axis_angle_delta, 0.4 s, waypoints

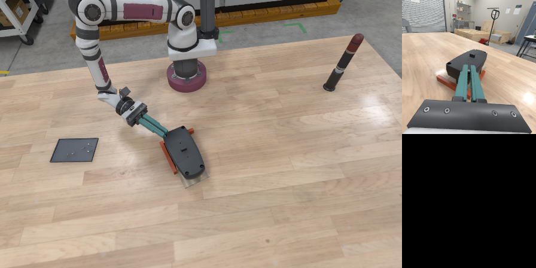R 333 -110 88, 66 73 -18, 74 -67 0, 6. Camera 769 -24 697, -56 5 -83, 14 99 -3

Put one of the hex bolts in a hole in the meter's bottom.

rotation: -0.77 0.21 -0.60 0.1; gripper: 2.1
